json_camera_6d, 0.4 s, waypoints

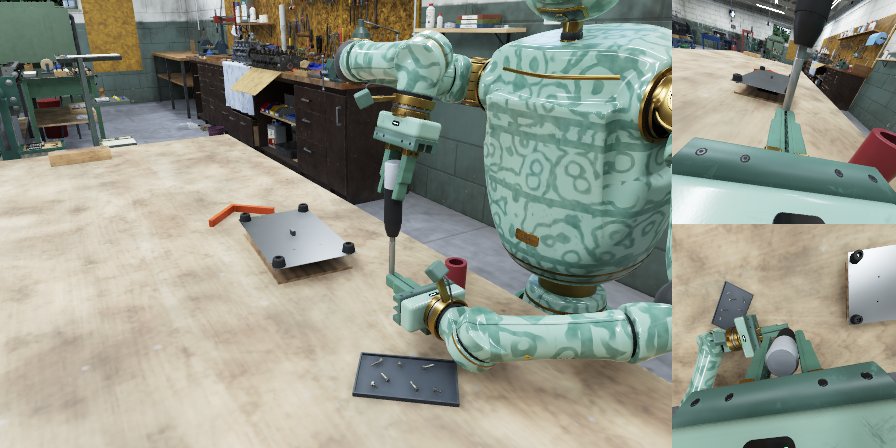R 93 -57 830, -21 95 24, -48 -32 82, 31. L 104 100 885, -48 -31 82, 88 -20 44, 2. Base. Camera 1251, -2 -93 -37
{"right": {"position": [0.093, -0.057, 0.830], "rotation": [-0.852, -0.055, -0.521, -0.480, -0.317, 0.818], "gripper": 0.031}, "left": {"position": [0.104, 0.100, 0.885], "rotation": [-0.025, -0.931, -0.365, 0.877, -0.195, 0.438], "gripper": 0.002}, "base": [0.000, 0.000, 0.000]}

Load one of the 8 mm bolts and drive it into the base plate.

{"right": {"position": [0.093, -0.060, 0.829], "rotation": [-0.854, -0.048, -0.517, -0.479, -0.314, 0.820], "gripper": 0.000}, "left": {"position": [0.104, 0.098, 0.885], "rotation": [-0.016, -0.927, -0.375, 0.877, -0.193, 0.440], "gripper": 0.003}, "base": [0.000, 0.000, 0.000]}
